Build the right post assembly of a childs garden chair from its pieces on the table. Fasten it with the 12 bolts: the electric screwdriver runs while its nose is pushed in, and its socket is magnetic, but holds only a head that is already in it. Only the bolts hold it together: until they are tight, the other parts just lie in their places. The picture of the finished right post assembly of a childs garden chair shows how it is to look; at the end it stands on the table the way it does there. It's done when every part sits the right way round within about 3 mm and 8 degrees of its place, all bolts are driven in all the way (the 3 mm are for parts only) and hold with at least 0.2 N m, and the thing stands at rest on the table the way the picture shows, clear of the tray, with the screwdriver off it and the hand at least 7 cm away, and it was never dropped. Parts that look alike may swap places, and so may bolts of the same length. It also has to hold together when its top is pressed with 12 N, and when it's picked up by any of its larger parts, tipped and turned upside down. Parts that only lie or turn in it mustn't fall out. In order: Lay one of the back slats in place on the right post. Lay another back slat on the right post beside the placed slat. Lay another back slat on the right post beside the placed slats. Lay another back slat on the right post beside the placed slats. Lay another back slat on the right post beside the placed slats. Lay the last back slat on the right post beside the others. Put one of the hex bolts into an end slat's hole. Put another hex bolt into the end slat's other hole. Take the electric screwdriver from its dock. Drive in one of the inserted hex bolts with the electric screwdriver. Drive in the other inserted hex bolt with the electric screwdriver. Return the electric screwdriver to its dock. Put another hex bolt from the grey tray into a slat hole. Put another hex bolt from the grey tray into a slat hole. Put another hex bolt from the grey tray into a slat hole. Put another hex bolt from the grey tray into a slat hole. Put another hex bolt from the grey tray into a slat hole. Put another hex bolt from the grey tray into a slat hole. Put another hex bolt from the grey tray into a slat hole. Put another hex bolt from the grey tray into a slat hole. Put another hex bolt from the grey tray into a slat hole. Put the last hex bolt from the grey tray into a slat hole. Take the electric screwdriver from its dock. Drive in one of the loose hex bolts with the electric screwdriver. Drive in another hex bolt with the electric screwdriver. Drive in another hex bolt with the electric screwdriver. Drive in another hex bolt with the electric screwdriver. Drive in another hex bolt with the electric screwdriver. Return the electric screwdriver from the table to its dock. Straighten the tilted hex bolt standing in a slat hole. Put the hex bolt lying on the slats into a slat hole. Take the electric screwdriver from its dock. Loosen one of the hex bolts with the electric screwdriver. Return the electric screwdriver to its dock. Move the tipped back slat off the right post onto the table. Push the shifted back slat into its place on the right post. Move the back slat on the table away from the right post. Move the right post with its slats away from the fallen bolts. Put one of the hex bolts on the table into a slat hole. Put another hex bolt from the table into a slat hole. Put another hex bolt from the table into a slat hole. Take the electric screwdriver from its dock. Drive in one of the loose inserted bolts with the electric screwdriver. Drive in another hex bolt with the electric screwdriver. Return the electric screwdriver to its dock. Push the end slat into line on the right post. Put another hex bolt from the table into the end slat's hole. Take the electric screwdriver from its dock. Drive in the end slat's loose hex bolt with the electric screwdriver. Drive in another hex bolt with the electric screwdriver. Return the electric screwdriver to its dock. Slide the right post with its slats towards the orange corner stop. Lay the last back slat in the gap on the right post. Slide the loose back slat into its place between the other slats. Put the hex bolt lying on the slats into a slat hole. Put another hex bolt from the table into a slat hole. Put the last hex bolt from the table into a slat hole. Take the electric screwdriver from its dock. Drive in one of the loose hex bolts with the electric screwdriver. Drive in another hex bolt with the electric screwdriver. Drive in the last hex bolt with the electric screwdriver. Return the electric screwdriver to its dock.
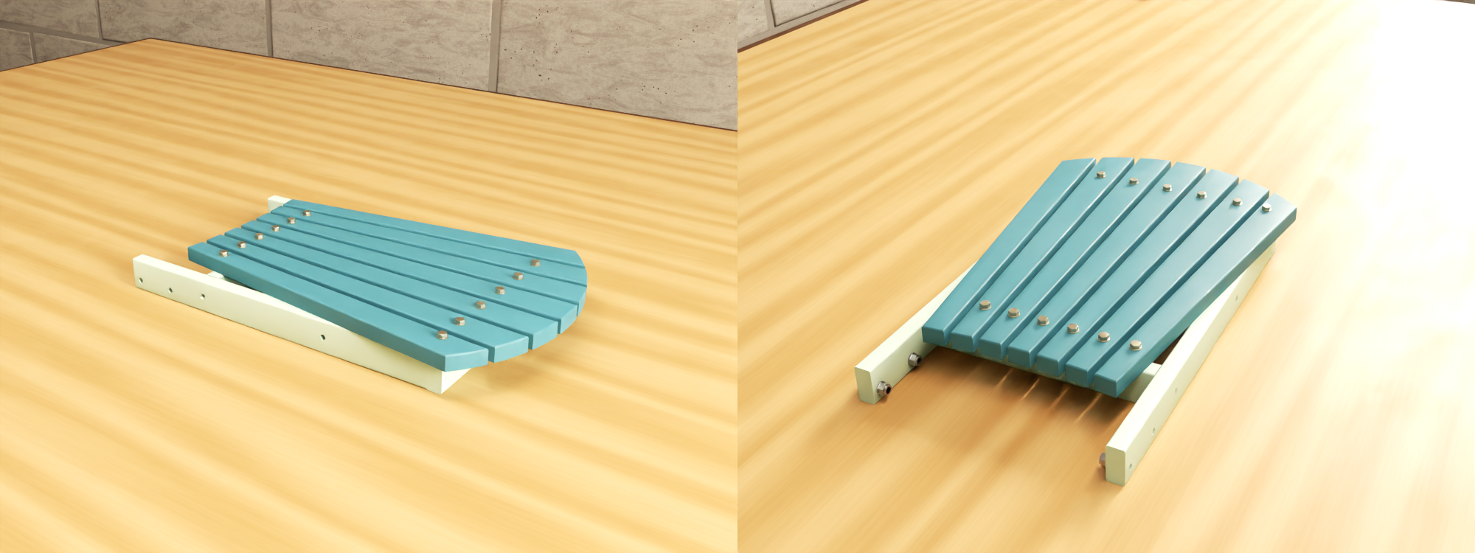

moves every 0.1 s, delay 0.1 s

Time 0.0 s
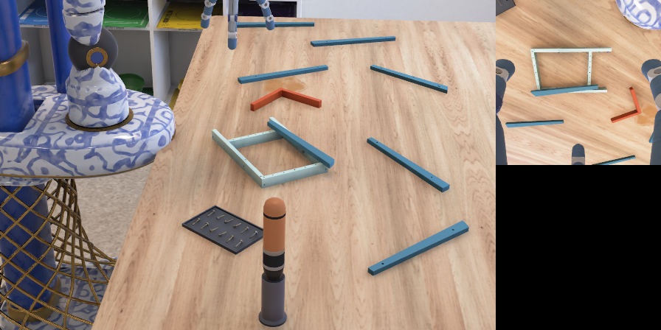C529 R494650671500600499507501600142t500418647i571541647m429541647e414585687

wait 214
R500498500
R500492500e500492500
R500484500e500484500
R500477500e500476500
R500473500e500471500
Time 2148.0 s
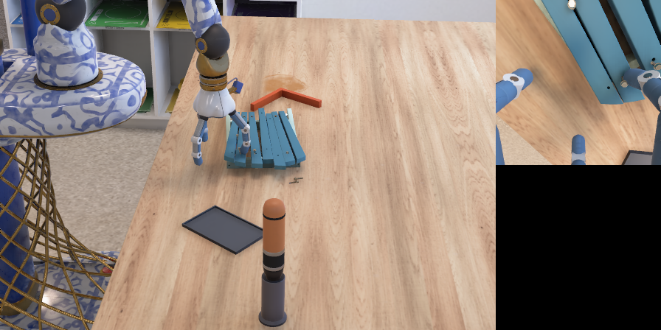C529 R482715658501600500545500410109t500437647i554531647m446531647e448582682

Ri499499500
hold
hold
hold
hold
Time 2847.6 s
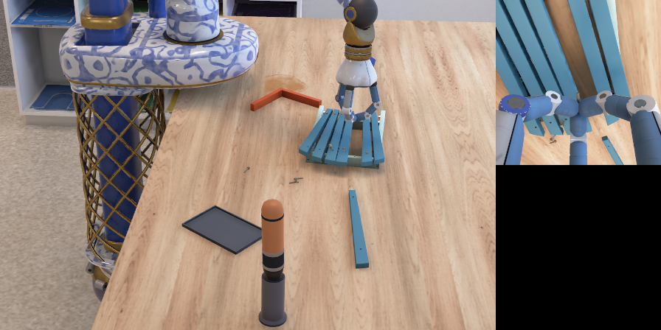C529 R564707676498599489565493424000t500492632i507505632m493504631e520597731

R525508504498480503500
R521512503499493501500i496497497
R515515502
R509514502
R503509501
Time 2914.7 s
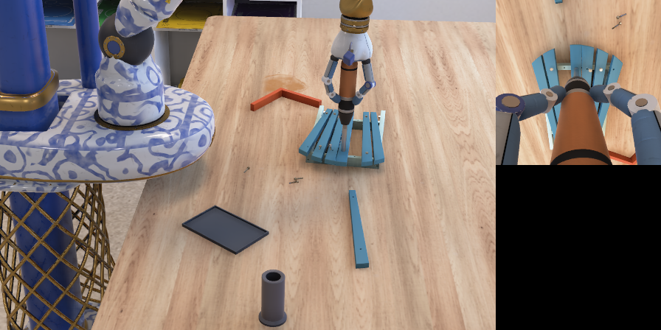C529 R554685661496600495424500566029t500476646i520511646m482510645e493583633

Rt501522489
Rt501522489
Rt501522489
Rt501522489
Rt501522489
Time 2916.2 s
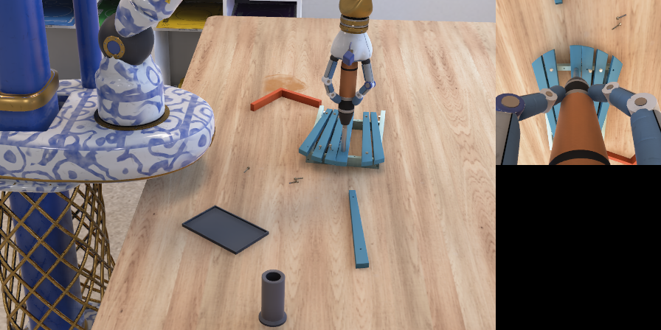C529 R554685661496600495424500565029t500476646i520509645m482511645e493583633

Rt501523489i474488484
R501503500t501522489
R501505500t501523489
R501508500t501523489
R501509500t501523489m517478485
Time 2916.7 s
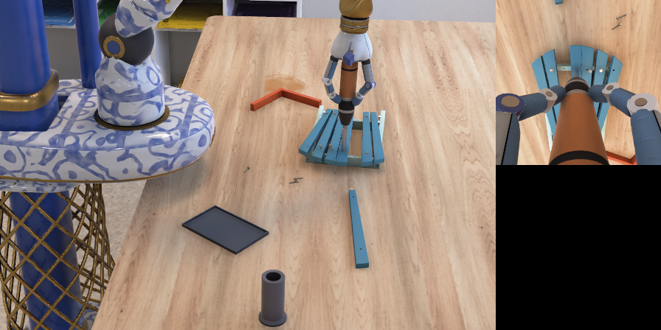C529 R554685661496600495424500565029t500476646i520509645m481511645e493583633

R501511500t500522489i474487484m525486485
R501512500
R501513500
hold
R500513499m523484485
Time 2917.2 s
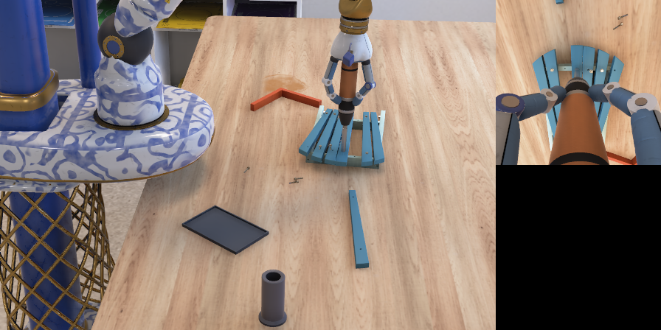C529 R554685661497600495424501565029t500476646i521509645m483512644e493583633

R500514499
hold
hold
hold
hold
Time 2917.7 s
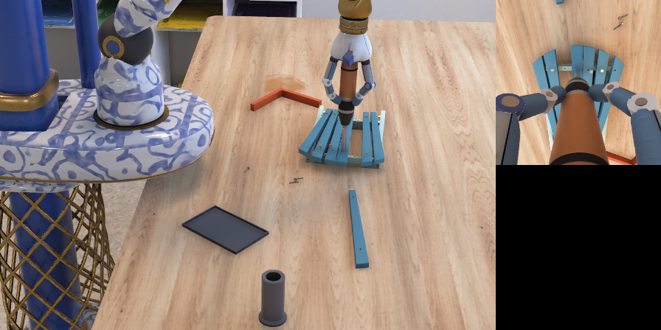C529 R554685661497600495424501565029t500477646i521509645m483512644e493583633

R500513500
hold
R500514500
hold
hold
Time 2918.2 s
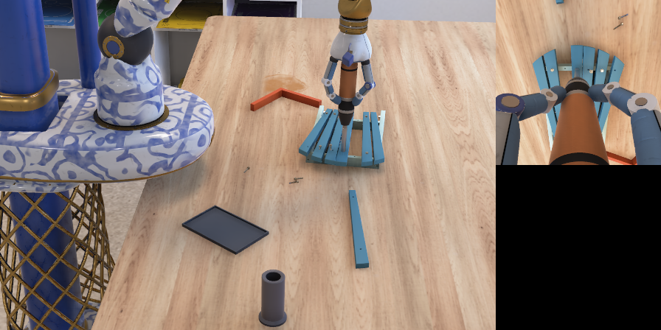C529 R554685661497600495424501565029t500476646i521509645m483512644e493583633

hold
hold
hold
hold
hold
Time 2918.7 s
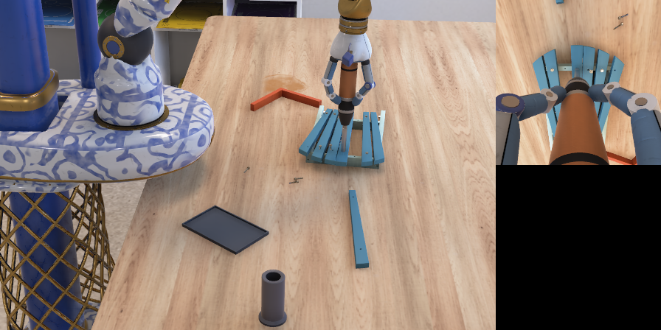C529 R554685661497600495424501565029t500476646i521509645m483512644e493583633

hold
hold
hold
Re504502507
hold
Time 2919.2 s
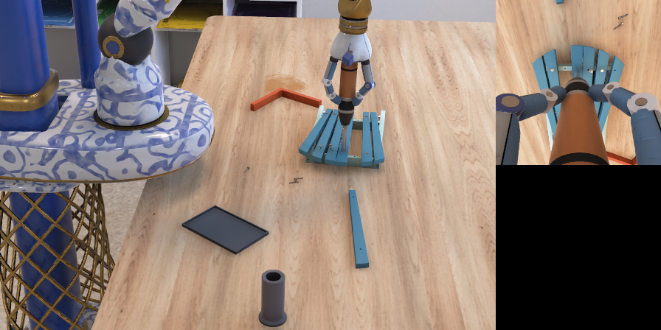C529 R554685661497600495424501565029t500476646i521509645m483512644e493583633

hold
hold
hold
hold
hold
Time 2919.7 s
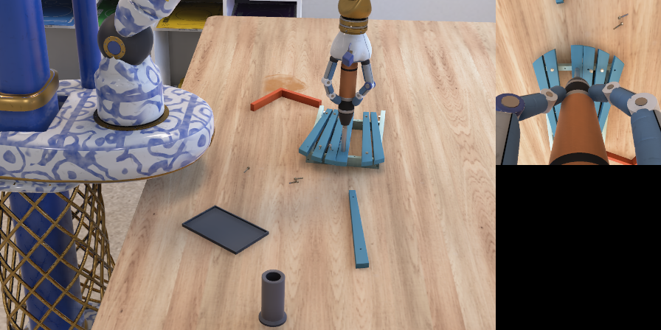C529 R554685661497600495424501565029t500476646i521509645m483512644e493582635

hold
hold
hold
hold
hold
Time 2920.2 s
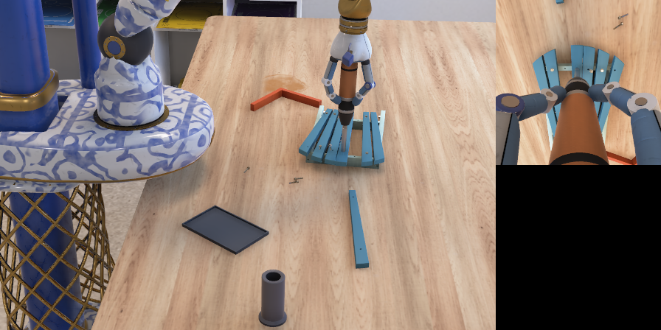C529 R554685661497600495424501565029t500476646i521509645m483512644e493582635

hold
hold
hold
hold
hold
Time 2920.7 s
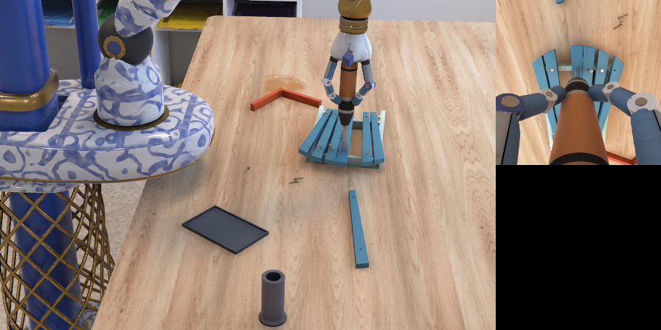C529 R554685661497600495424501565029t500476646i521509645m483512644e493582635

hold
hold
hold
hold
hold
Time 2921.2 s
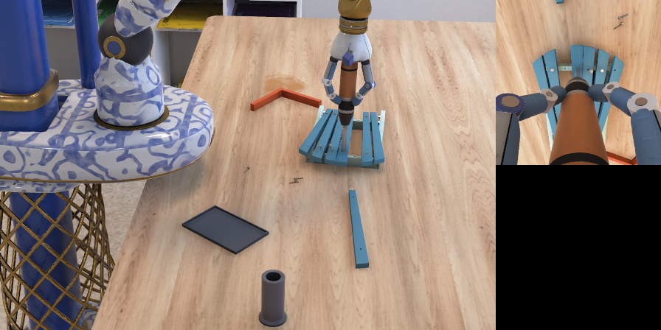C529 R554685661497600495424501565029t500476646i521509645m483512644e493582635

hold
hold
hold
hold
hold
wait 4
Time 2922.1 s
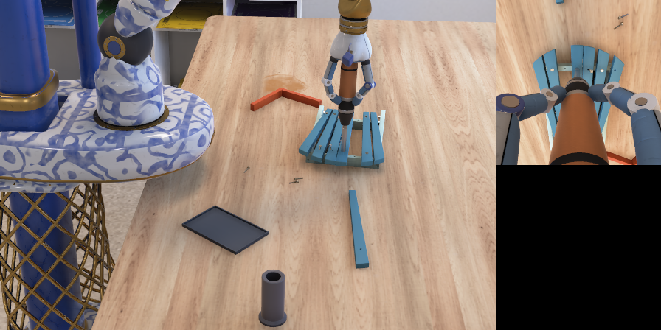C529 R554685661497600495424501565029t500476646i521509645m483512644e493582635

hold
hold
hold
hold
hold
hold
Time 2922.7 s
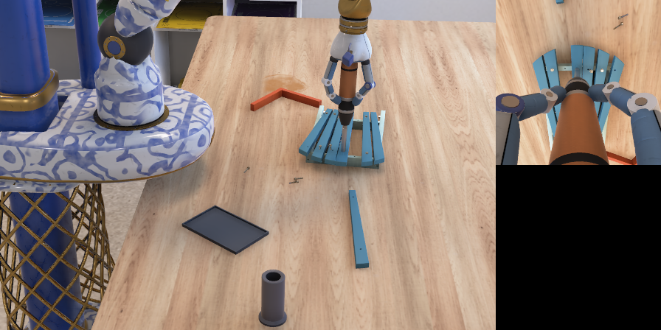C529 R554685661497600495424501565029t500476646i521509645m483512644e493582635

hold
hold
hold
hold
hold
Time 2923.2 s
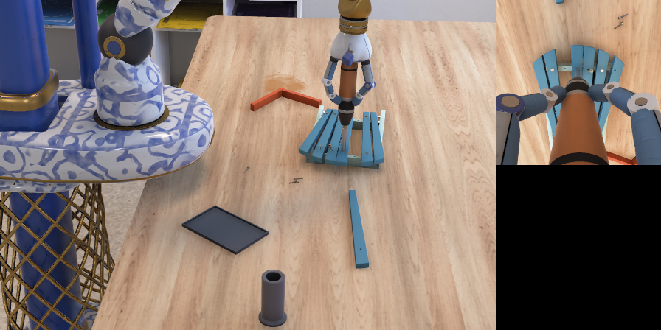C529 R554685661497600495424501565029t500476646i521509645m483512644e493582635

hold
hold
hold
R500512499
R500507499
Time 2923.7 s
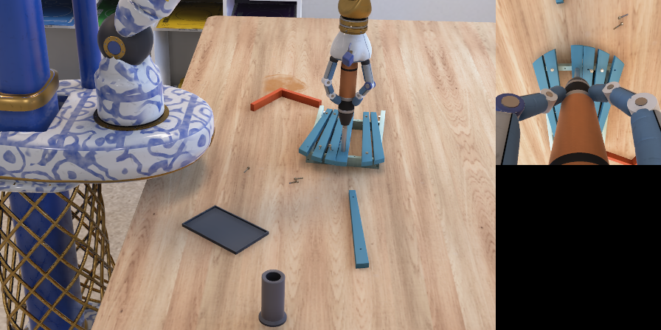C529 R554685661497600495424501565029t500476646i521509645m483512644e493582635

R501502502499500501500
R504500508494500504500
R508499515489500506500
R509502518486500507500
R509504518486500507500
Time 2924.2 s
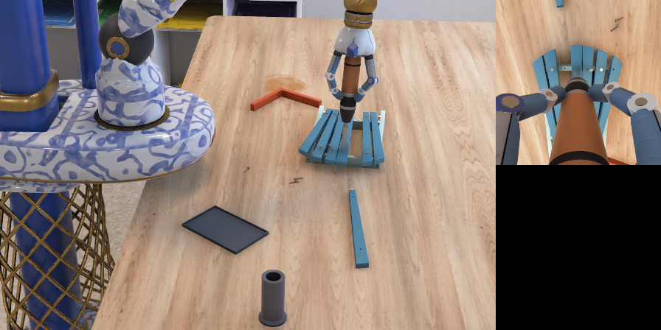C529 R556684666490598481424505565029t500476646i520509645m483512645e498587643

R509505518486500507500
R508505516488500506500
R504503509493500503500
R501499503
R500494500
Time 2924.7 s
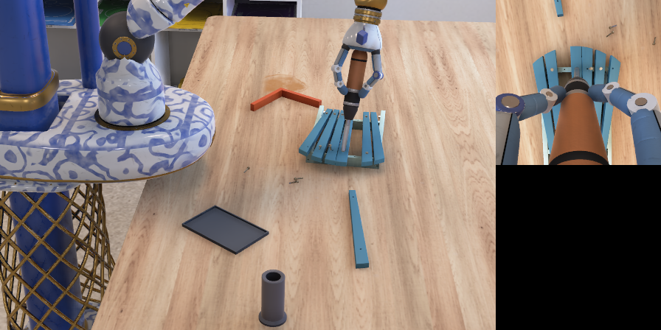C529 R559686671483592465424510564029t500476646i520509645m482512645e506595653

R500491502
R501488505502500499500m524484484
R502487511504500498500
R503490519505500497500
R504494526506500497500
